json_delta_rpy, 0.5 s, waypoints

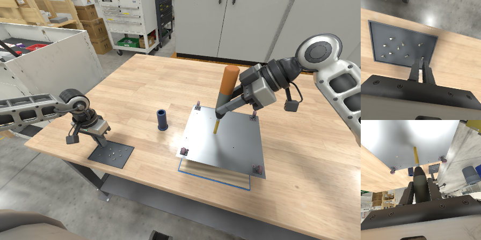R 454 -8 243, -3 68 -73, -100 -4 1, 34. L 362 413 27, 0 0 -100, 1 100 0, 10. Base. Head 16 46. Camera 118 22 508, 67 19 -72, 27 -96 0

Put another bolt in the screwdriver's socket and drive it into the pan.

{"right": {"rotation": {"roll": -0.5, "pitch": -0.3, "yaw": 0.0}, "grip": 0.00}, "left": {"position": {"x": 0.0, "y": 0.0, "z": -2.0}, "rotation": {"roll": 0.0, "pitch": 0.0, "yaw": -2.7}}, "base": {"forward": 0.1, "left": 0.1, "turn_left": 0.0}, "head": {"pan": 0.2, "tilt": 0.0}}
